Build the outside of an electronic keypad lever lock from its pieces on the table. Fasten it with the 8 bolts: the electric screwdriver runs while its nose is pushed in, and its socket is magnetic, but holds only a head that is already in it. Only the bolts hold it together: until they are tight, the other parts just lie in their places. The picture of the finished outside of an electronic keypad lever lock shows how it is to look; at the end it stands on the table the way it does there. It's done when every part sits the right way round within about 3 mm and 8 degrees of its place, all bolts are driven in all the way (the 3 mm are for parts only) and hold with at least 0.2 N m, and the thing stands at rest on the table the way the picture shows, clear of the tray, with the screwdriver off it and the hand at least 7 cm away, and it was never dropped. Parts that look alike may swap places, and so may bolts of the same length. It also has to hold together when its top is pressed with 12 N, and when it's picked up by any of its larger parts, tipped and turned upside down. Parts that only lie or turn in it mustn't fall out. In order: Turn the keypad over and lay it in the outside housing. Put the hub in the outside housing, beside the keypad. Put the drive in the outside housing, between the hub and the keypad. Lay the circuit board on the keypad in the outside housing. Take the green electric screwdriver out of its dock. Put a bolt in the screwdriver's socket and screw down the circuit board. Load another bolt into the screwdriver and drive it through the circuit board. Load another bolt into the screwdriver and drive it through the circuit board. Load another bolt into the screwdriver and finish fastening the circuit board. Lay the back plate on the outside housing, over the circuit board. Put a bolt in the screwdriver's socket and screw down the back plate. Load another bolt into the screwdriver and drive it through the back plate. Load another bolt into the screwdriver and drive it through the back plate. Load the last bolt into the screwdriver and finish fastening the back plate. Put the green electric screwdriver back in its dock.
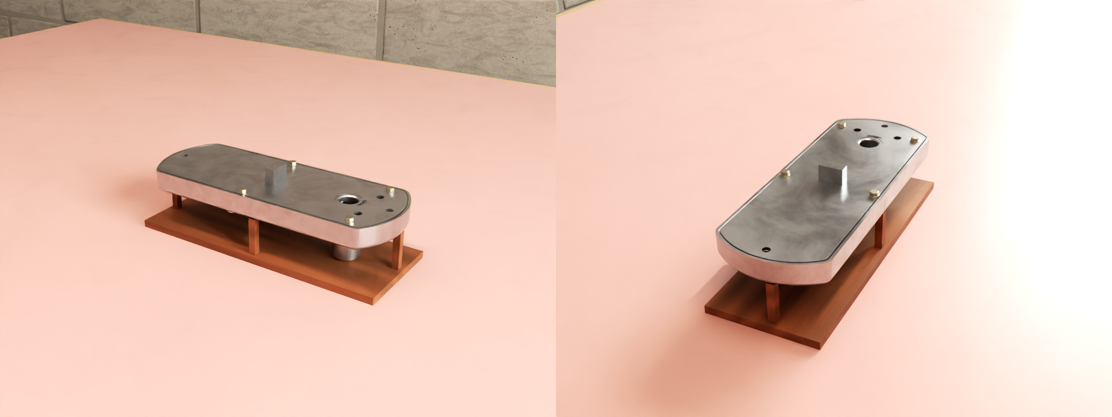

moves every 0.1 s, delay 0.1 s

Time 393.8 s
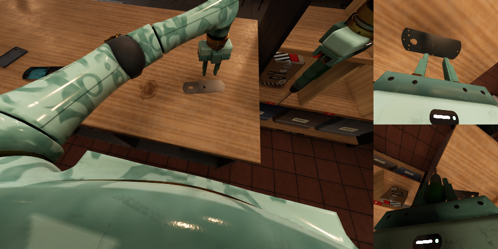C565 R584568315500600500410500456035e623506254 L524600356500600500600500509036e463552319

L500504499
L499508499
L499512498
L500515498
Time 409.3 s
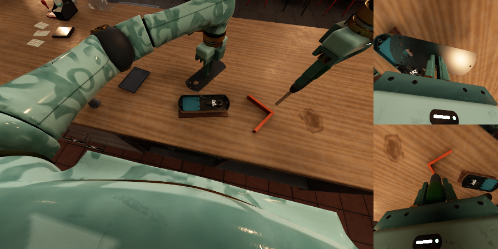C565 R584568315500600500410500456035e623506254 L521597353500600500568500573007e456549321

L499499495500474500500
L499499495499474500500
L498499495499474500500
L498499495500474500500
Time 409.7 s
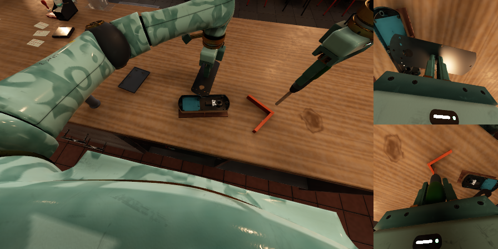C565 R584568315500600500410500456035e623506254 L521597351500600500529500596007e455547322

L499499495500475501500
L499499495500475501500
L499499495500474500500
L498498495500474500500
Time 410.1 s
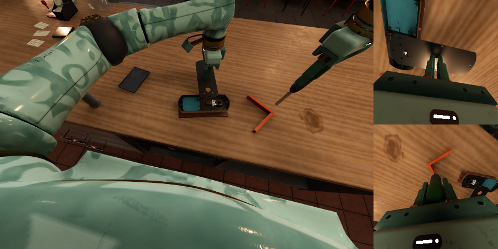C565 R584568315500600500410500456035e622506254 L520597349499600500489500599007e453545322

L499499495499474500500
L499499495500474500500
L499499495500474500500
L498498495500474500500
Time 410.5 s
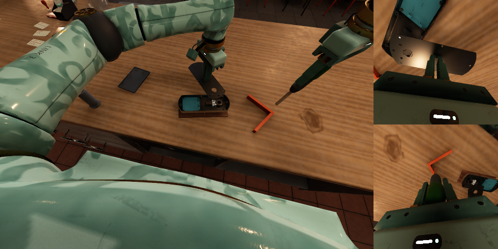C565 R584568315500600500410500456035e622506254 L520598347500600500450500587007e452542323

L498499495500474500500
L499499495500474500500
L500499495500475500500
L499499495500475500500
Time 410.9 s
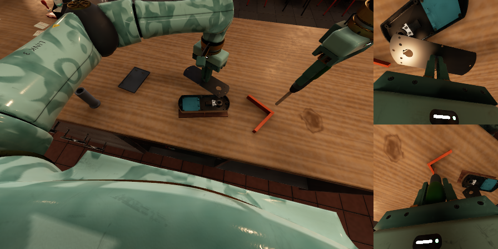C565 R584568315500600500410500456035e623506254 L519598345500600500420500559007e451539323

L499499495500474499500
L498500495500475500500
L498501495499477500500
L499503494499480500500
